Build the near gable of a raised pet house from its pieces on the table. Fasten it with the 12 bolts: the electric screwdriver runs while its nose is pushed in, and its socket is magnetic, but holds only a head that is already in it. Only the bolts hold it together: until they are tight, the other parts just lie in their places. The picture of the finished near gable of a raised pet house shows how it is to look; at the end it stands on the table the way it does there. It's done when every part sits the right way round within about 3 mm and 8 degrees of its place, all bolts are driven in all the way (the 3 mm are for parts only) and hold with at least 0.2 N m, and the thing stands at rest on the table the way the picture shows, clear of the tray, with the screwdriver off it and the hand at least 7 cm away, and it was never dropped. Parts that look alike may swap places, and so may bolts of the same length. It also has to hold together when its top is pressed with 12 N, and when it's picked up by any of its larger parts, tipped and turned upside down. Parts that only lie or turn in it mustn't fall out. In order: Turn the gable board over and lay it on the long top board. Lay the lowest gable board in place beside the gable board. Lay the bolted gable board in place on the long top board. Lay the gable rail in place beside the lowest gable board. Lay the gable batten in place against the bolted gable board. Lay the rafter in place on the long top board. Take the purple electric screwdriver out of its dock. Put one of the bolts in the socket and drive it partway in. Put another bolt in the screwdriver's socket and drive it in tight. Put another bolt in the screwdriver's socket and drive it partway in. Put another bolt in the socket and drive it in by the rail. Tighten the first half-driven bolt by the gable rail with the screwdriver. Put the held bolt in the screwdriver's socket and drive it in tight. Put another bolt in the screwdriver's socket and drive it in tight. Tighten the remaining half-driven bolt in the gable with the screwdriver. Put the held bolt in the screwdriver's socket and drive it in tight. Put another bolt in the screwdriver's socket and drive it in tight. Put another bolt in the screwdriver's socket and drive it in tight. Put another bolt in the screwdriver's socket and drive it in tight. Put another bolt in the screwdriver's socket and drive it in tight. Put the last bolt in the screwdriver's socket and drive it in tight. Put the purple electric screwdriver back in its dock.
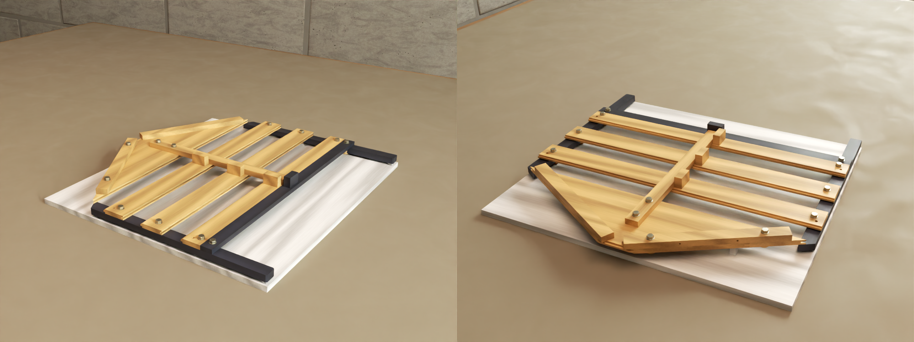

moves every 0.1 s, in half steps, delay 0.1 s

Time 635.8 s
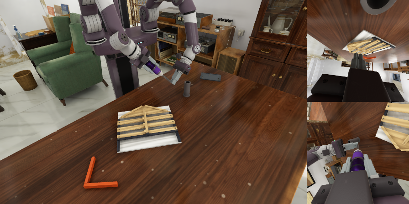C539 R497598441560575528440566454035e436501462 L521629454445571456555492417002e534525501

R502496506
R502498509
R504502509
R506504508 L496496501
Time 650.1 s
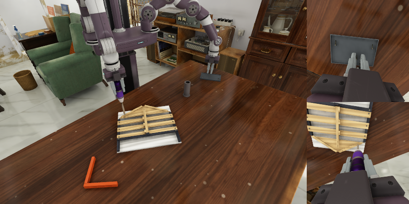C539 R450616419503600498411501455035e431501455 L599657528493599484409500541014e558547542

R498502501
R498496501
hold
R497498500
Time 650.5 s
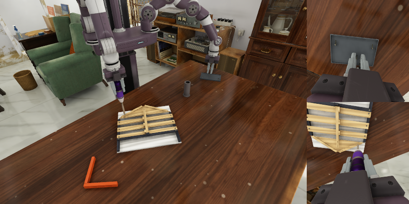C539 R451616419502600498411501455035e431501456 L599657528493599484409500541014e558547542

hold
hold
hold
hold
hold
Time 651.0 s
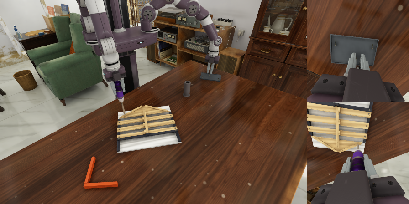C539 R451616419502600498411501455035e431501456 L599657528493599484409500541014e558547542

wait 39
R496498501
R494498499
R494498499
R494496499
hold
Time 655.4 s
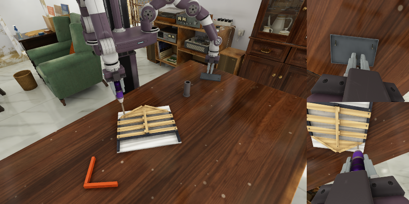C539 R450617419503600498411501455035e431501455 L599657528493599484409500541014e558547542

hold
hold
hold
R497498502
R500498503
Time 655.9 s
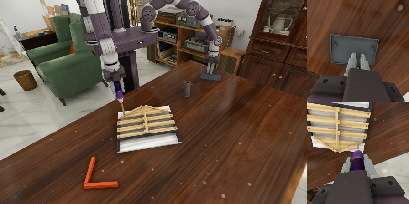C539 R450617419503600498411501455035e431501455 L599657528493599484409500541014e558547542

R500498503
R500498503
hold
R498500501
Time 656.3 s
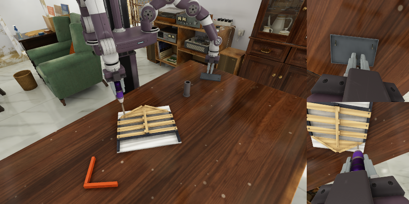C539 R450617419502600498411501455035e431502455 L599657528493599484409500541014e558547542

hold
R497500500
R497500500
R496500501
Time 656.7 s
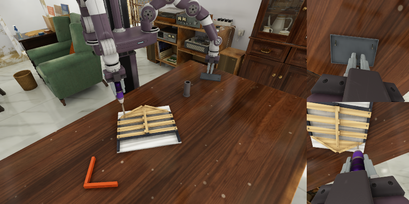C539 R450618419502600498411501455035e432502455 L599657528493599484409500541014e558547542

R496500501
R498500501
hold
R498498501
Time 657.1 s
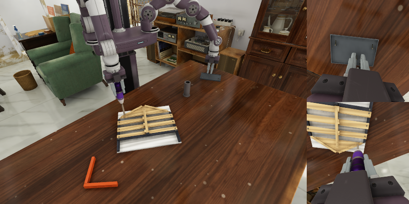C539 R450618419502600498411501455035e432503455 L599657528493599484409500541014e558547542

hold
R497500500
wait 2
R498502501
R498504501
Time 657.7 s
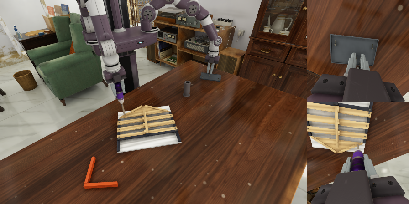C539 R450618419502600498411501455035e432503454 L599657528493599484409500541014e558547542

hold
R497496500
hold
hold
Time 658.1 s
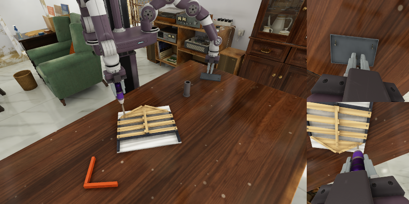C539 R450618419502600498411501455035e432503454 L599657528493599484409500541014e558547542

hold
hold
hold
hold
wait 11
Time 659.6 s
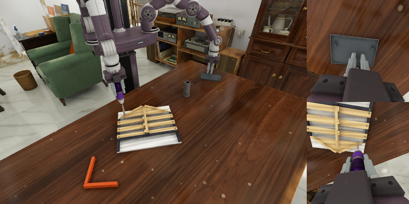C539 R450618419502600498411501455035e432503454 L599657528493599484409500541014e558547542

hold
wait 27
L497504500500500500496
R498502501 L496518498
R498506501 L496526498502502499500
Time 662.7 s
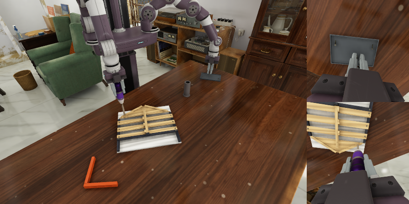C539 R450618419502600498411501455035e432503454 L598659528493598484409500541010e558549542

R498508501 L499520498
R497508500 L500512500499500498500
hold
hold
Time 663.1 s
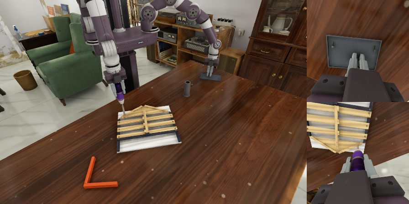C539 R451619419502600498411501455035e432503454 L598662528493599484409500542010e558552542

hold
R498506501 L497498500500500500497
hold
R500504503
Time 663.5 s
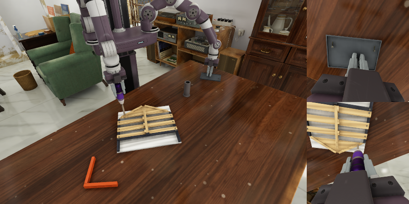C539 R451619419502600498411501455035e432504454 L598662528493599484409500542010e558552542

hold
hold
hold
hold
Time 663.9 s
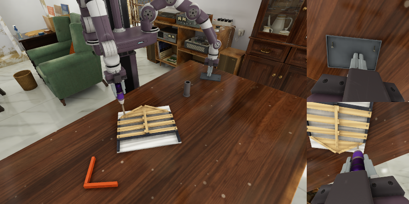C539 R451619419502600498411500455035e432503454 L598662527493599484409500542003e558552542

R497504502
hold
R496504501 L500498503506500495500
R494504499 L501500504512500493500
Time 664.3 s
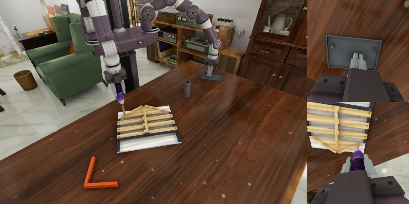C539 R451619419502600498411501455035e432503454 L599662528494599486409501542003e558551542

L500500503517500492500
R497504500 L501500504517500492500
L501500504512500493500
R500502500 L498502501506500498495
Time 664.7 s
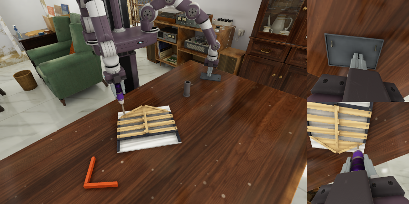C539 R450619419502600498411501455035e432504454 L599663529499600497409501542003e557550538

R500502503
hold
R497504502
hold
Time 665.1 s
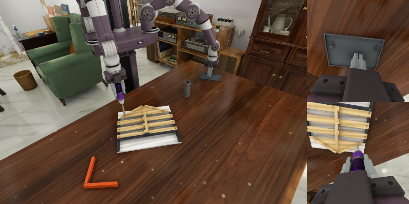C539 R451619419502600498411501455035e432503454 L599663528499600497409500542002e557551538

R496504501
hold
hold
hold
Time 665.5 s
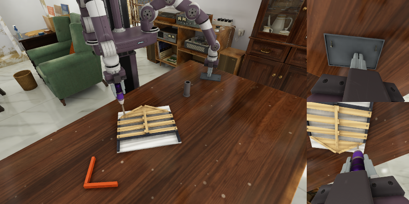C539 R450619419502600498411501455035e432503454 L599663528499600497409500542002e557551538

R498500501
R497496500
hold
hold
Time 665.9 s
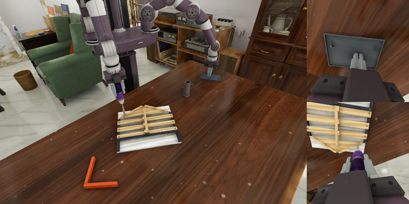C539 R450619419502600498411501455035e432503454 L599663528499600497409500542002e557550538

hold
hold
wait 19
L498492501
R498502501 L497470500500498500500
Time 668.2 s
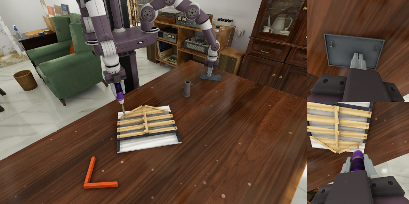C539 R450619419502600498411501455035e432503454 L599663528499600497409500542002e557550538

R498504501 L495446494497492500500
R496506501 L489436478493474500500
R496508501 L484442462488456501500
L480458450487446502500
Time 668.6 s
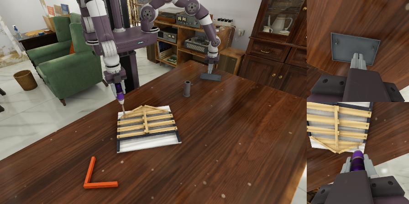C539 R450619419503600498411501455035e432504454 L598652525500600494404502529002e555539537

L477472447485442506500
L476478448484440509500
L476478448483440511500
R497506500 L471478449482442513500
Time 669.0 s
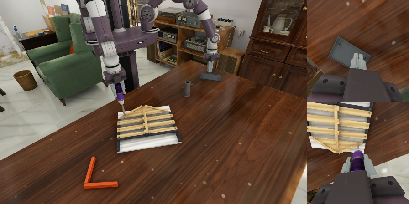C539 R451620419502600498411501455035e432504454 L593647515501599484401498486002e552534534

L470478450484444515500
L472478451483442518500
R497504502 L471478452484442522500
R497506502 L466478453485444524500
